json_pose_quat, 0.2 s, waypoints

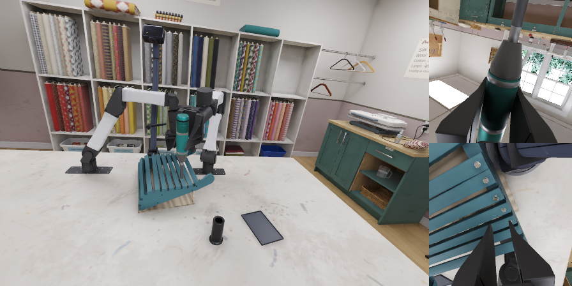R 52 85 134, 1 12 -99, -100 5 0, 24. L 423 143 307, 85 -48 -19, 49 87 -2, 37. Camera 990 135 556, -91 18 -37, 15 98 11
{"right": {"position": [0.052, 0.085, 0.134], "rotation": [0.045, -0.690, 0.721, 0.041], "gripper": 0.024}, "left": {"position": [0.423, 0.143, 0.307], "rotation": [0.613, 0.187, 0.748, -0.169], "gripper": 0.037}}

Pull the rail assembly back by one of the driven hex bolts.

{"right": {"position": [0.048, 0.086, 0.134], "rotation": [0.046, -0.660, 0.748, 0.044]}, "left": {"rotation": [0.614, 0.187, 0.748, -0.169], "gripper": 0.027}}
